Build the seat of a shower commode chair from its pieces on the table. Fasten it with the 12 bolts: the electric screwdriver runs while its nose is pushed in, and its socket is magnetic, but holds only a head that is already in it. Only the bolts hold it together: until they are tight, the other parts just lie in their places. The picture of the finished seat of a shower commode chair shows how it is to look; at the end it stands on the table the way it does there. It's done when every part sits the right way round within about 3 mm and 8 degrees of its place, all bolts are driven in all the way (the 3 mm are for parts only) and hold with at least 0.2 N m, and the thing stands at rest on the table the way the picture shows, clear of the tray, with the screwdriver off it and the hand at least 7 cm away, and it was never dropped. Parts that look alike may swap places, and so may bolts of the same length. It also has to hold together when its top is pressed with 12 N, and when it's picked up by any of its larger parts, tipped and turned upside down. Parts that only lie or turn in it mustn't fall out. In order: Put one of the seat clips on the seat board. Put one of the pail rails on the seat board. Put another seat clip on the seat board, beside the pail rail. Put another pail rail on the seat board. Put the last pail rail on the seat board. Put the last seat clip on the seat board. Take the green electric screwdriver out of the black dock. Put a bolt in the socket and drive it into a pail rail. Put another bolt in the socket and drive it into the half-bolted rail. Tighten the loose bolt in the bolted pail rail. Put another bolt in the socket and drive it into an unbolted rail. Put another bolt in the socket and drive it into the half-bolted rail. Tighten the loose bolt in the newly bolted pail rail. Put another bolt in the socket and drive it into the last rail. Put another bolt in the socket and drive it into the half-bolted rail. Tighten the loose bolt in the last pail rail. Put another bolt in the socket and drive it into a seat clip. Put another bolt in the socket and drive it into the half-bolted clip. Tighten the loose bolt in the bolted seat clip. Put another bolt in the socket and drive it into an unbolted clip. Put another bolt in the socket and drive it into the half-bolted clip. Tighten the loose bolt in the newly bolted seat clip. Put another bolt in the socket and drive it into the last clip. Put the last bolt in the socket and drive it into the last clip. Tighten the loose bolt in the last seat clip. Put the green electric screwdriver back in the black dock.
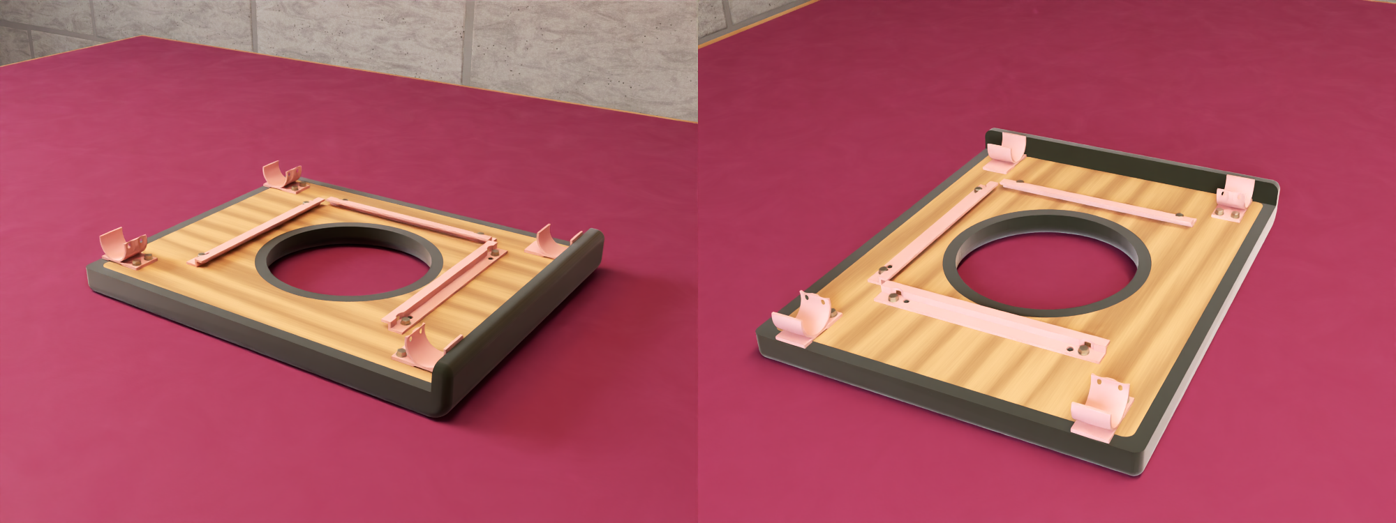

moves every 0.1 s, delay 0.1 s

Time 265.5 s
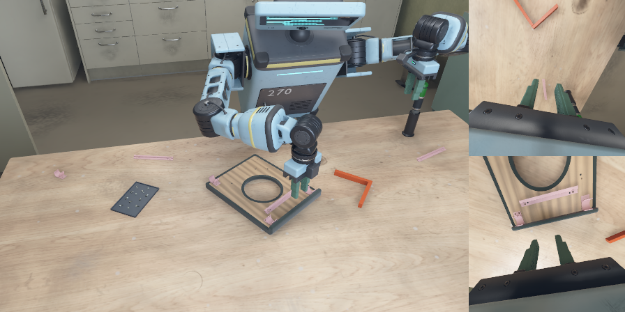C537 R549688456500600499572500569033e487646497 L646645525500600501482499598033e698619576

B498536500
B499535500
B499534500
B499531500
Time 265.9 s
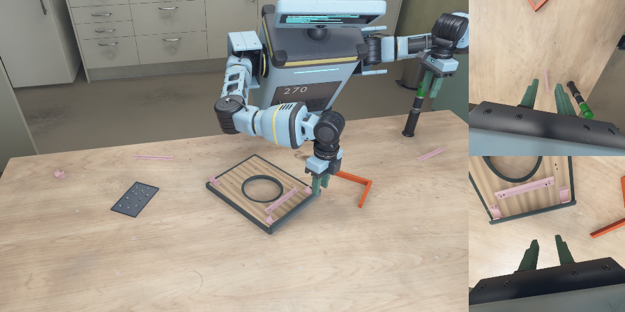C537 R565688460500600499572500569033e502646501 L661645528500600501482499598033e713619580

B498527500
B499523500
B499519500
B499515500
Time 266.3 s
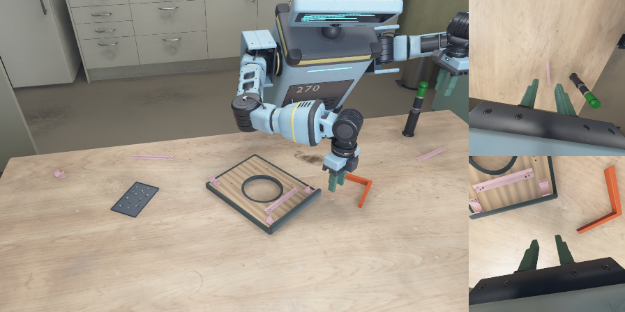C537 R576688462500600499572500569033e512646503 L672645531500600501482499598033e723619582

B499510500
hold
hold
hold
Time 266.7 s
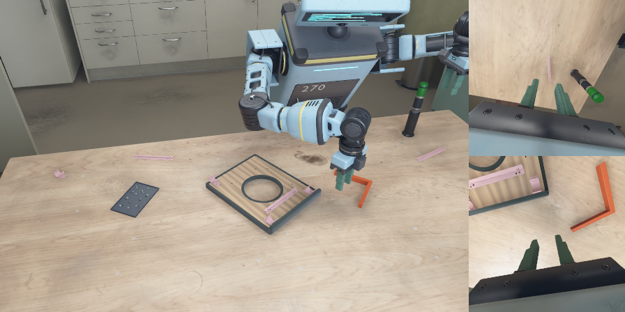C537 R579688463500600499572500569033e515646504 L676645532500600501482499598033e725619583

hold
hold
hold
hold
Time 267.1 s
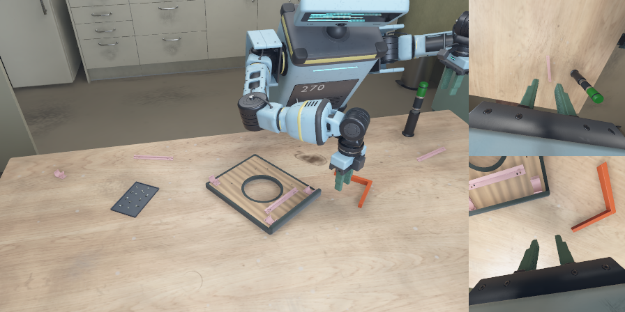C537 R579688463500600499572500569033e514646504 L675645532500600501482499598033e725619583

hold
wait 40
R500500500500500500495 L500500500500500500495
R495501502500502500500 L500503500500504500500
R489502506500505500500 L501506501500509500500
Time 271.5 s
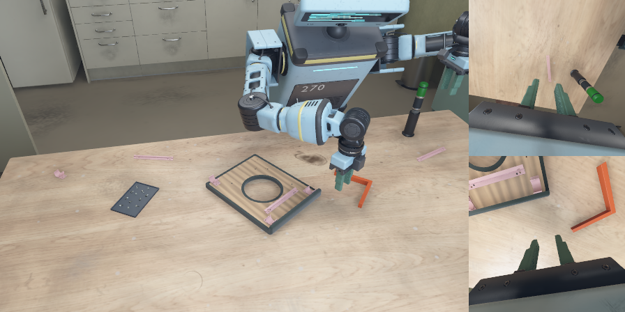C537 R579688463500600499573500569028e514646504 L675645532500600501483499598028e725619583

R478503510500509500500 L503512502500519500500
R467503515500514500500 L504519502500529500500
R459503518500518500500 L505524503500536500500
R456503519500519500500 L506526503500538500500
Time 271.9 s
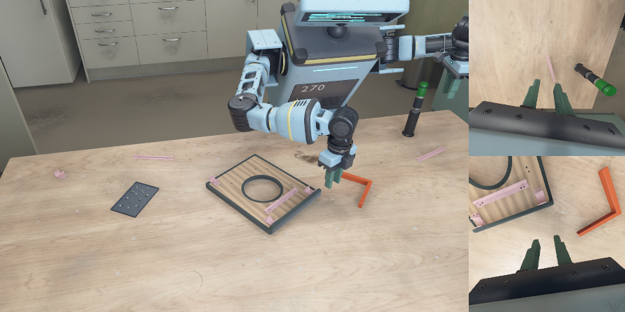C537 R565689469500600499585500553028e499649507 L677653533500600501523499597028e727624585

R456503520501519500500 L507528504500539500500
R456505522501520500500 L506529504500539500500e505511512
R455505523501520500500 L506528504500539500500
R454505522500519500500 L505527504500540500500
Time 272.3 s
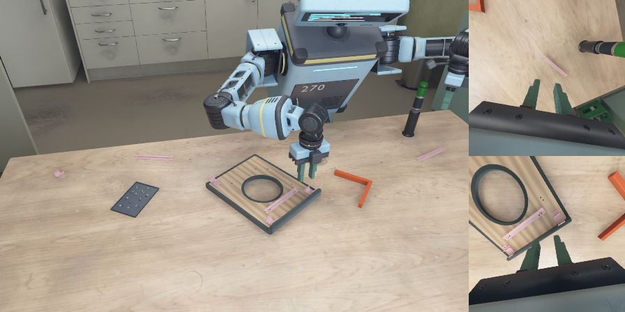C537 R546691478500600499597500526028e480650517 L680665534501600501573499569028e729630590

R455505522500519500500 L505528505500540500500
R457504522501519500500 L507527505500539500500
R457504522501520500500 L507527505500539501500
R457504521500520500500 L505526505500540501500
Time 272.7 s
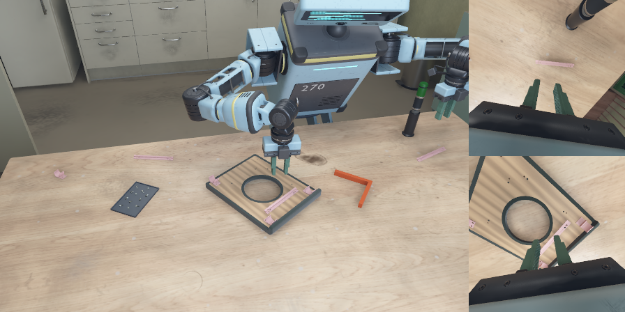C537 R529693487500600499600500501028e463649531 L682676536501600501597499524028e731635595

R457504521500519500500 L505525505500540500500
R457505521501519500500 L506526504500539500500
R456504521501519500500 L507527504500539500500
R455502521500519500500 L508527504500539500500
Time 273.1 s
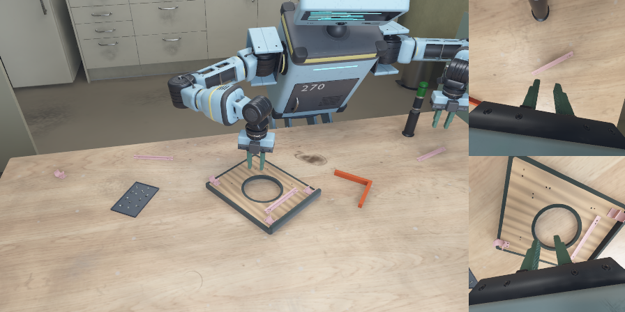C537 R511695496500600499596499472028e450645548 L685687538500600501594500466028e731638599

R455501521500519500500 L507527504499539500500
R455503521501520500500 L506527503499537500500
R455504520501520500500e487484545 L504528502500530500500
R454503521500519500500 L503528501500522500500e500502501
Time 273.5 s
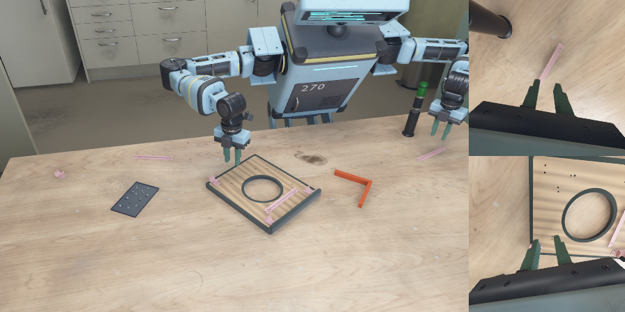C537 R489696505500600499581499442028e443637568 L687701540500600501558500418028e732642602

R455502522500519500500e494484544 L502526501500513500500
R455501521500519500500 L502523500
R455502521500519500500 L501520501
R454501522500520501500 L501511499e500498499
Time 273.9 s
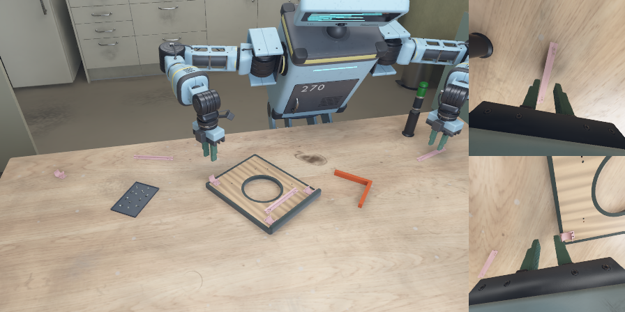C537 R469697515501600499562499421028e441630586 L688711540500600501548500412028e731643602

R455503522500520501500e503488532 L500506500
R455503520500519500500
R456503520500519500500
R456502521501519500500
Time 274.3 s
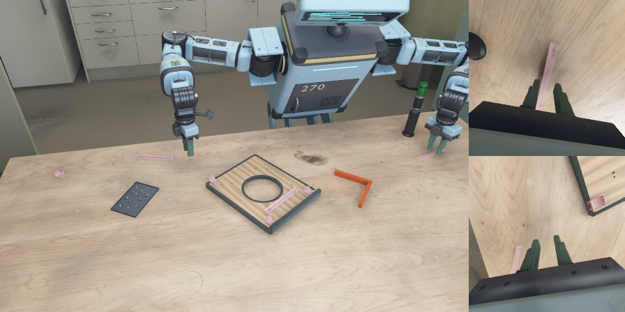C537 R452698522500600499540499408028e443625599 L688713540500600501548500412028e731643602

R456504521500519500500e504496518
R454505521500520500500
R456505520500519501500
R459506520500518501500
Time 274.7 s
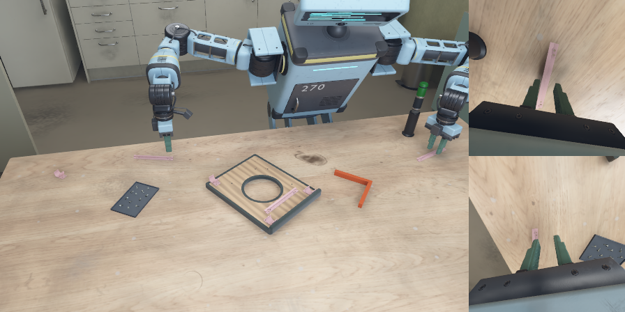C537 R430700532500600499508499400028e444623606 L688712540500600500548500412028e731643602

R467510517500515500500e501503505
R476516513500510500500
R486520507500505500500
R494520503
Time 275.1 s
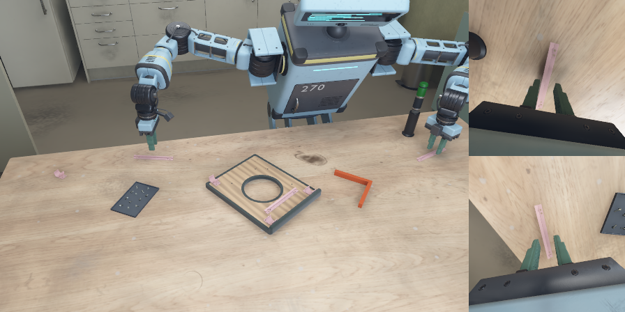C537 R420705538500600499492499400028e444625606 L688712540500600500548500412028e731643602

R499517501
R501512500500500501500
R501507500
hold
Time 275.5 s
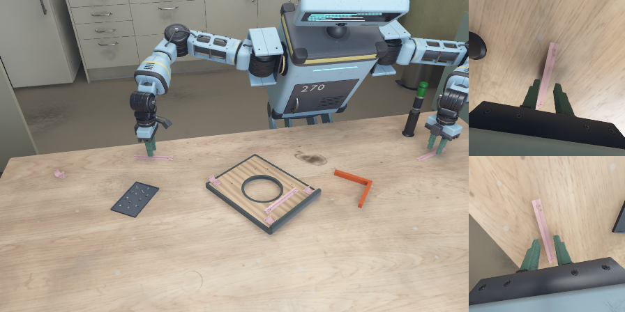C537 R419712538500600499491499400028e444625605 L688712540500600500548500412028e731643602

hold
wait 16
R500501500
R500506501
R500512502
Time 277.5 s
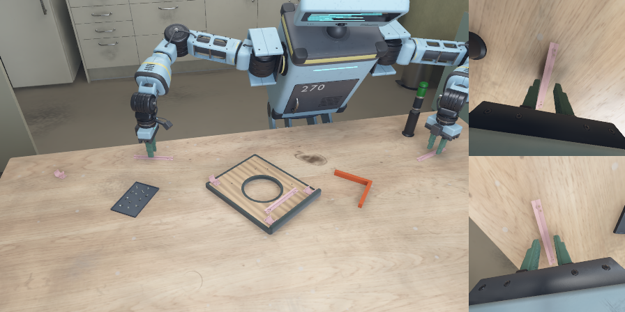C537 R419713538500600499491499400028e444626605 L688712540500600500548500412028e731643602

R499513502
R499511500e499506498
R499508500
R500505500
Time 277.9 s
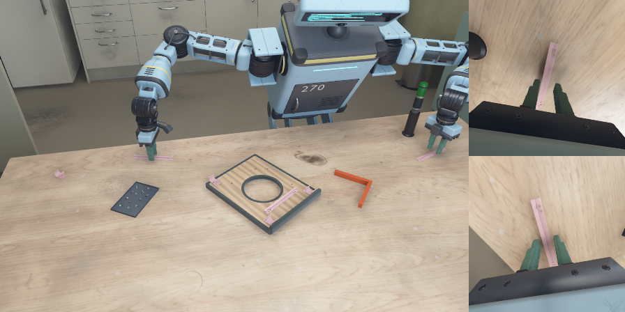C537 R419718539500600499491499400028e443628603 L688713540500600501548500412028e731644602

R500503501
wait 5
R500501501
R501500501
R501499501
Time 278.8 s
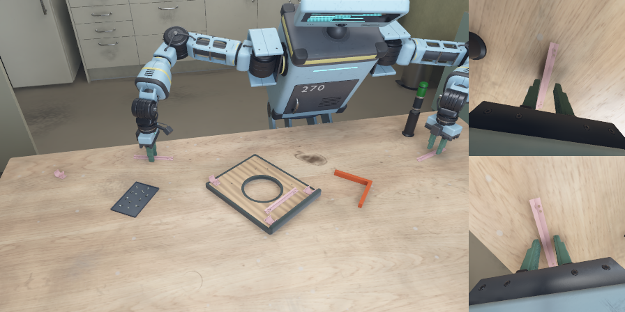C537 R419718539500600499491499400028e443627604 L688713540500600501548500412028e731644602

hold
hold
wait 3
R500499502
R500498503
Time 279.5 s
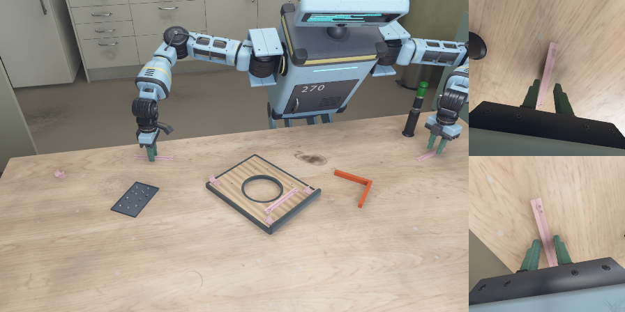C537 R419717539500600499491499400028e444627604 L688712540500600501548500412028e731644602

hold
hold
R500500500500500499494
hold
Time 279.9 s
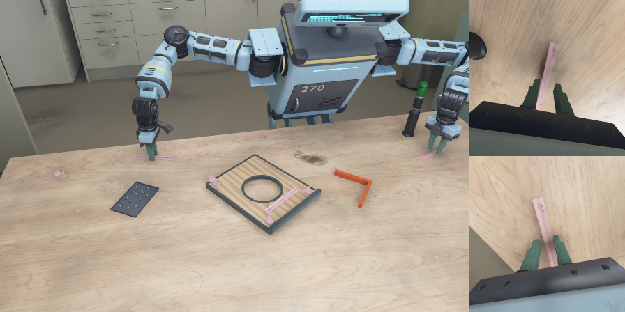C537 R419717540500600499491499400024e444627604 L688712540500600501548500412028e731644602

R500500500500500500494
R500500500500500500494
R500500500500500500493
hold
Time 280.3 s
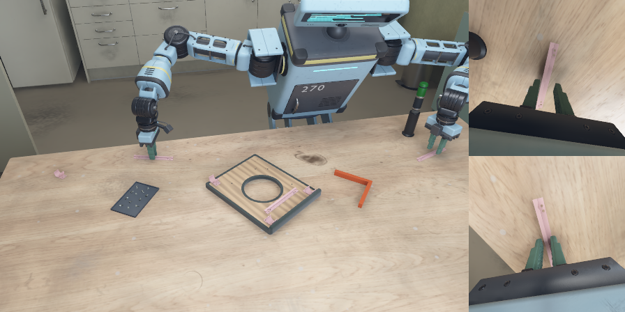C537 R419717540501600499491499400011e444627604 L688712540500600501548500412028e731644602

R500500500500500500496
hold
R500500500500500500497
hold
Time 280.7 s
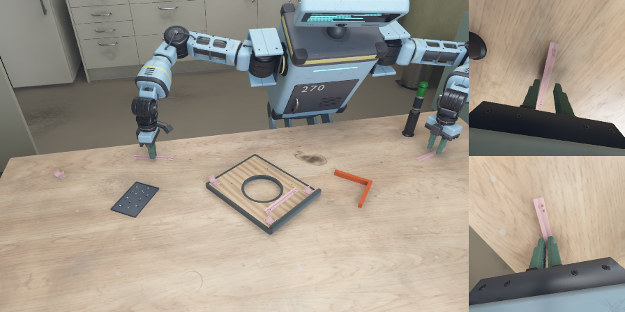C537 R419717540501600499491499400006e444627604 L688712540500600501548500412028e731644602

hold
R500500500500500500504
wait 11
R501496500
R501490500
R501479501
R501470500500501500500
